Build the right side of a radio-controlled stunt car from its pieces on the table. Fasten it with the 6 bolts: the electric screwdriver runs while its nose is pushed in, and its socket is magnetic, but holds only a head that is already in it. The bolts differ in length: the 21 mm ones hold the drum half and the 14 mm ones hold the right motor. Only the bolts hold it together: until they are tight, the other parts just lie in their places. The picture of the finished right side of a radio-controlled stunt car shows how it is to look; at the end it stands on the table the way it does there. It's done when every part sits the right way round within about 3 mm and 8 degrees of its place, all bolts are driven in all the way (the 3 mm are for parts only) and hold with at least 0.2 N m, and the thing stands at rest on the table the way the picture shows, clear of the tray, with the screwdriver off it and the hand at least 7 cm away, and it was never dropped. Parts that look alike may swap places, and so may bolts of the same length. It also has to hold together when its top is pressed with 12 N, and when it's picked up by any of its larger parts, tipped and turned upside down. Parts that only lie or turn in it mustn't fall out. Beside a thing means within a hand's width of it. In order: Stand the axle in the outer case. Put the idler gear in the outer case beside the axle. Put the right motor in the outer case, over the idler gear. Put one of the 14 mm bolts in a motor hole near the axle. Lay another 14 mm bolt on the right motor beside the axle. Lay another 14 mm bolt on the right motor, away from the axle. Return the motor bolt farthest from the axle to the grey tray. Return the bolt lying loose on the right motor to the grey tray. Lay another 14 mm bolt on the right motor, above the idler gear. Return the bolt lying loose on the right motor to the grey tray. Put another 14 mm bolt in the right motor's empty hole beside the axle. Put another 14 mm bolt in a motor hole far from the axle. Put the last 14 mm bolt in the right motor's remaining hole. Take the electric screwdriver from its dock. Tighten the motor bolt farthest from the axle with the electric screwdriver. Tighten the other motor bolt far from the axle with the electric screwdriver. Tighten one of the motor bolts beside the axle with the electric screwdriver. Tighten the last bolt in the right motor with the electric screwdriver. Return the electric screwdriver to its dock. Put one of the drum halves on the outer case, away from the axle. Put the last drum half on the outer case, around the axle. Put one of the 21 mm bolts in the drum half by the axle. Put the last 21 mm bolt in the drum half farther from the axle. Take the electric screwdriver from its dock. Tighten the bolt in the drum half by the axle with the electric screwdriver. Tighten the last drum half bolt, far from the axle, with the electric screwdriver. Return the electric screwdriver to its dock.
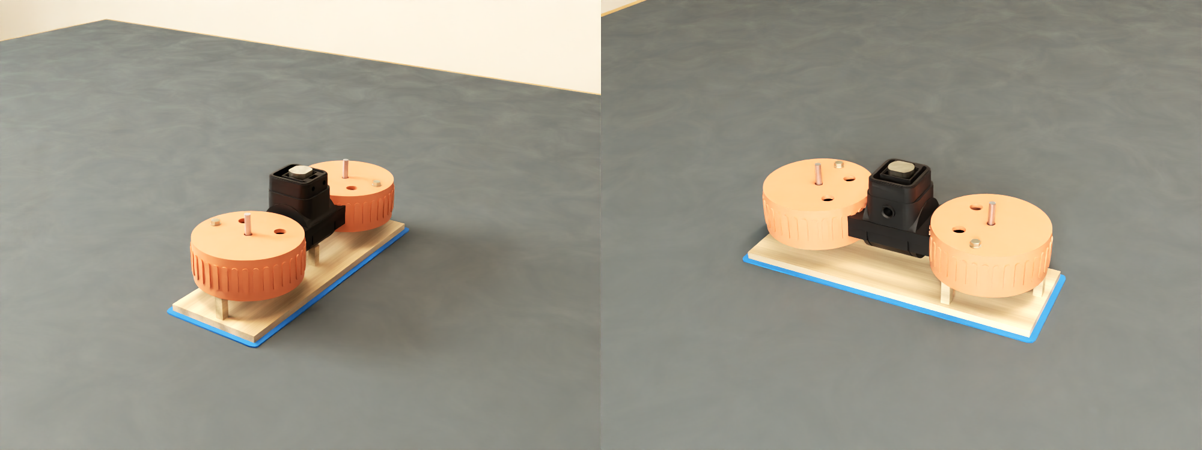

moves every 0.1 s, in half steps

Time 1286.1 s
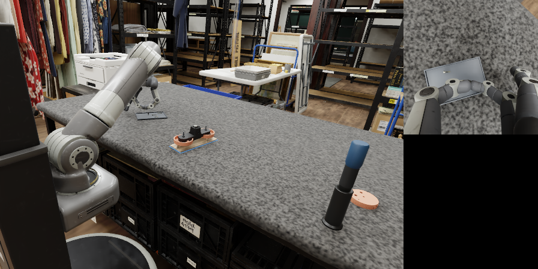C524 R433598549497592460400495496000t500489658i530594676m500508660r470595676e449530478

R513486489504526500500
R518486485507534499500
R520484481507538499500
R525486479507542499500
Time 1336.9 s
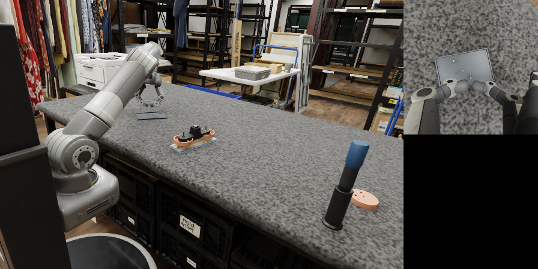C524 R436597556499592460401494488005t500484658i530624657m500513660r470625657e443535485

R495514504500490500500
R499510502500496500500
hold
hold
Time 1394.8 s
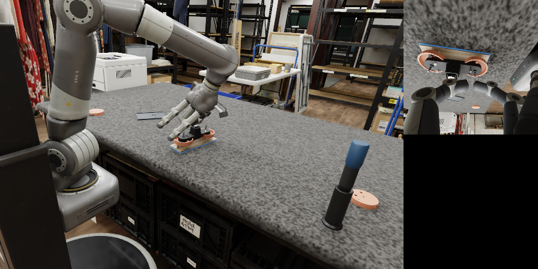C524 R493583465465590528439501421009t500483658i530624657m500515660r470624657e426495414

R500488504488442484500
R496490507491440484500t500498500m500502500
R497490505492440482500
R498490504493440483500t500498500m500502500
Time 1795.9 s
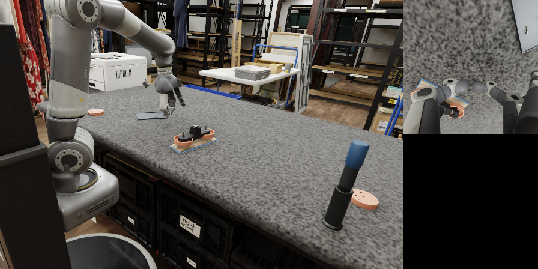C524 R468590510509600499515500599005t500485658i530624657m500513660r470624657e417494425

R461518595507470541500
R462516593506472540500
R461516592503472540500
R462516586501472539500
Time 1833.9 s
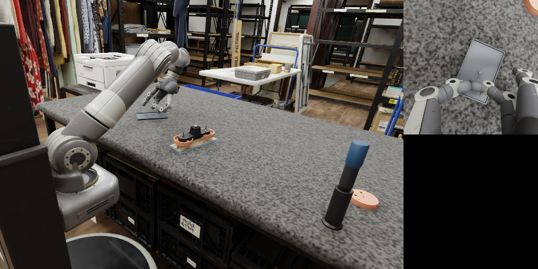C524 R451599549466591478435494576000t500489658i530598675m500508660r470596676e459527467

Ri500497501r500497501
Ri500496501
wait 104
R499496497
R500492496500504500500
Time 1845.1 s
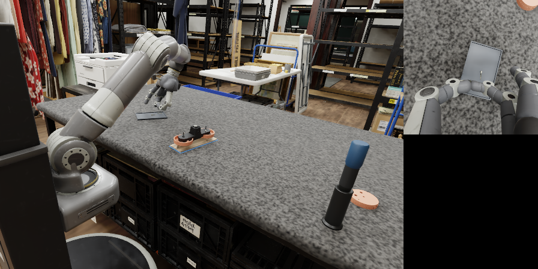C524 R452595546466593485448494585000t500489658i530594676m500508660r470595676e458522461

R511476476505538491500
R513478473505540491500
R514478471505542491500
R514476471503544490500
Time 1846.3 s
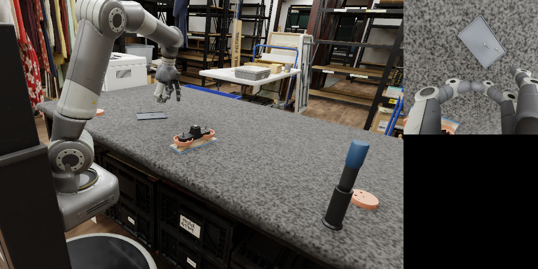C524 R460581529490599510541495591000t500489658i530594676m500508660r470594676e431498432

R512486474493542492500
R509490475493542492500
R512492474493544492500
R513494475491544491500
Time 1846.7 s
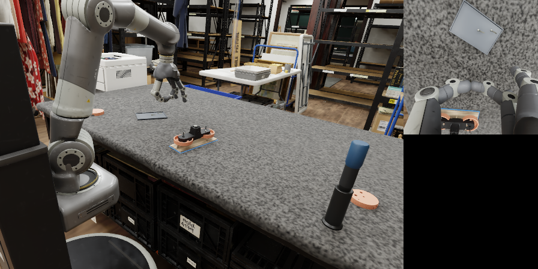C524 R463579523499600507569496572000t500489658i530594676m500508660r470594676e424495429

R513496475490542492500
R511496476490542492500
R513498477489542494500
R511498476490542497500
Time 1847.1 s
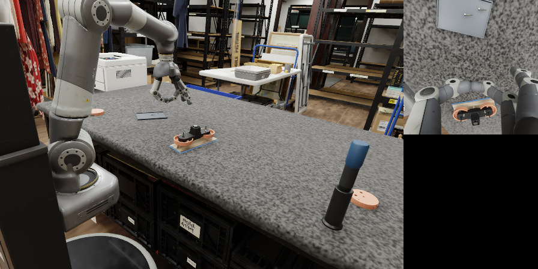C524 R465578517505600499589497546000t500489658i530594676m500508660r470594676e423495429

R513498477490542497500
R513496475489542496500
R513496477488542498500
R513496477489544499500
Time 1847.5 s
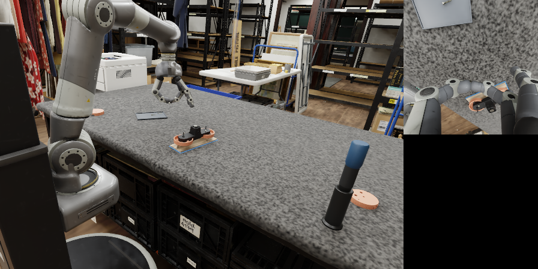C524 R468577512504599489599497515000t500489658i530594676m500508660r470594676e424496430

R513496475489544499500
R513496475488542500500
R513496475487542502500
R514494474489542503500e526508507
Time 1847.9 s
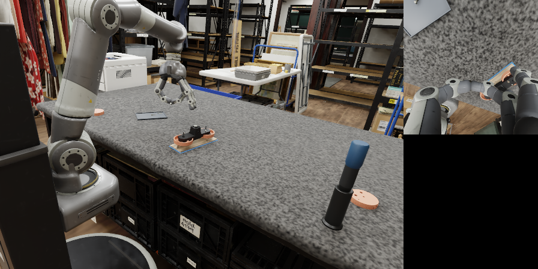C524 R471576506499598480598497481000t500489658i530594676m500508660r470594676e427497432

R516494475489542503500
R517496473489542503500
R515498476488542505500
R513498475490542506500
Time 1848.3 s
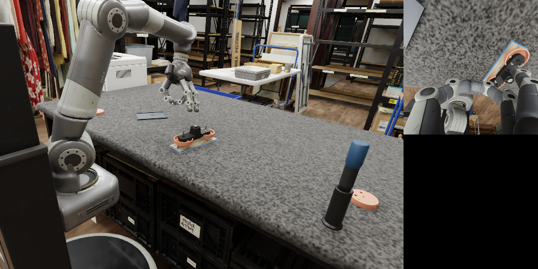C524 R474575500488596474587498450000t500489658i530594676m500508660r470594676e432498434

R515498476492542507500
R515496476492544507500
R516498475491544509500
R517498473492542510500
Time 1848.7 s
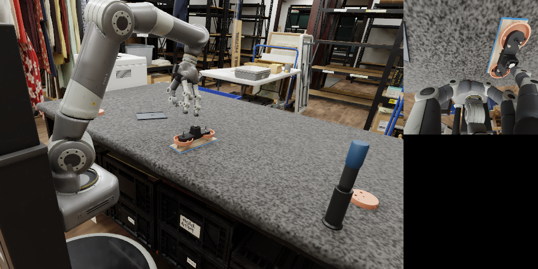C524 R477574495474593475565498424000t500489658i530594676m500508660r470594676e436499434

R514496474495542509500
R515496472495542509500
R515498472494542511500
R515500472496542511500
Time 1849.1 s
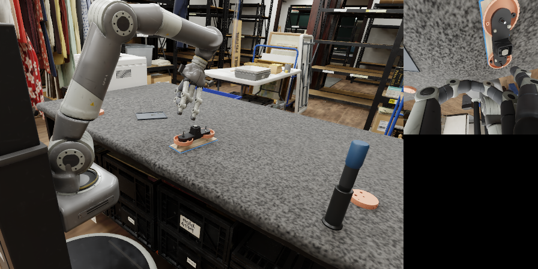C524 R480573489460590482538499407000t500489658i530594676m500508660r470594676e439500432

R515502472497544510500
R515502472497544510500
R514506474499542511500
R515510472500542512500
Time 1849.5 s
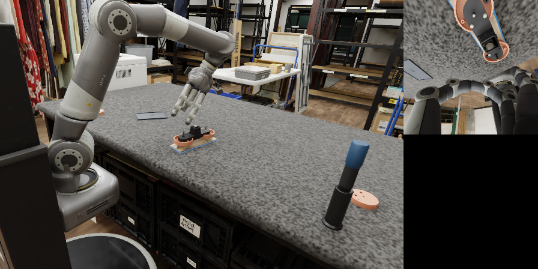C524 R483574484449586496505499400000t500489658i530594676m500508660r470594676e440500429

R516512470500542512500
R516512470501544510500
R514512471503544511500
R512512470504542509500
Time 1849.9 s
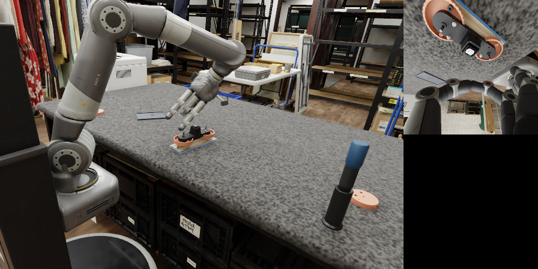C524 R487577478444581516472499404000t500489658i530594676m500508660r470594676e439499425

R513514468504542509500
R513514468504544509500
R514514471507544508500
R513514473507542508500
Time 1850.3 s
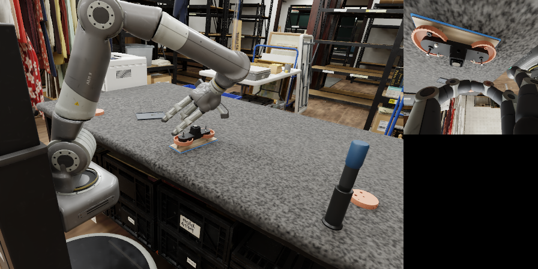C524 R490580472448576538442500419000t500489658i530594676m500508660r470594676e436497421

R512514470507542508500
R511516472506540506500
R509518475507534504500
R506524481505526503500
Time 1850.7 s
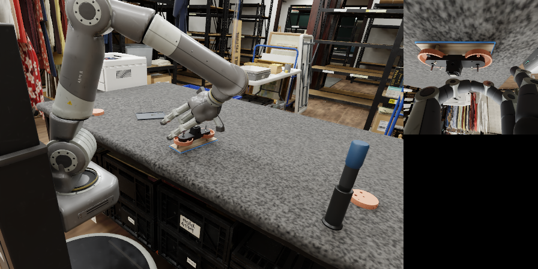C524 R492584466457572555421500438000t500489658i530594676m500508660r470594676e432496418

R505530487504520502500
R502532492502514501500
R502530496
R501524498500502500500
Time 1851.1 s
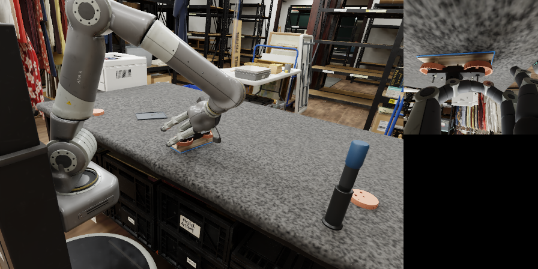C524 R493591465461570560416500445000t500489658i530594676m500508660r470594676e432496417

R500518500
R500512500
R500506500
hold
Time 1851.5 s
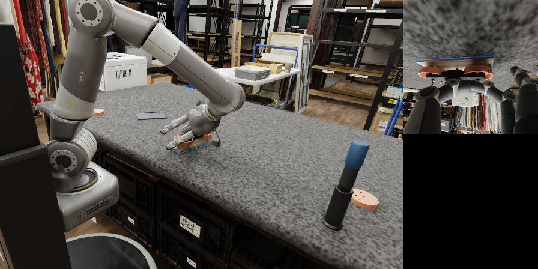C524 R493593465461570560416500446000t500489658i530594676m500508660r470594676e434497417

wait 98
R499502502
hold
R499504502
R497506501
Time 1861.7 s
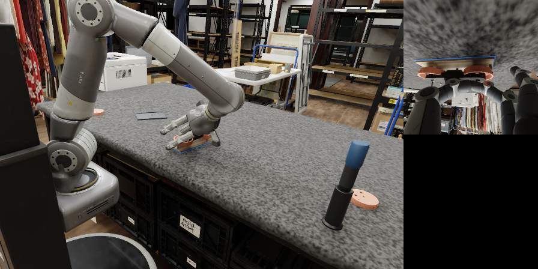C524 R493593465461570560416500446000t500489658i530594676m500508660r470594676e434497417

R496506503
hold
hold
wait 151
R502498501
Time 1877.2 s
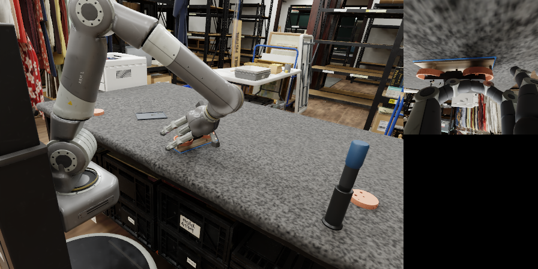C524 R492594466461570560416500446000t500489658i530594676m500508660r470594676e434497417

hold
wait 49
R498502499
hold
R500500500
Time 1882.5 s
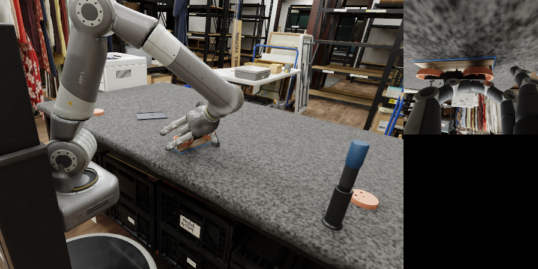C524 R493594466461570560416500446000t500489658i530594676m500508660r470594676e434497417

hold
hold
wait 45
Re499500493
hold
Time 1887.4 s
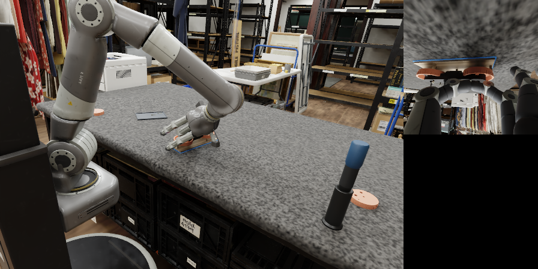C524 R493594466461570560416500446000t500489658i530594676m500508660r470594676e434497417

hold
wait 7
R500502500
hold
hold
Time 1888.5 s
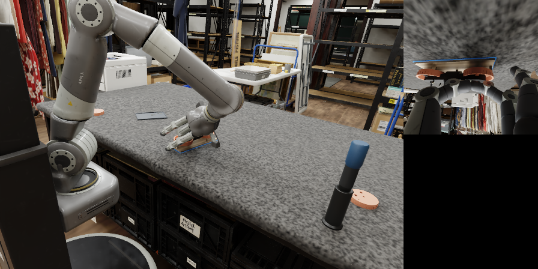C524 R493594466461570560416500446000t500489658i530594676m500508660r470594676e434497416

hold
hold
hold
hold
hold
hold
hold
hold
hold
hold
hold
hold
hold
hold
hold
hold
hold
hold
hold
hold
hold
hold
hold
hold
hold
hold
hold
hold
hold
hold
hold
R500502500
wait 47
Rt500505497i500512495m500492495r500513494
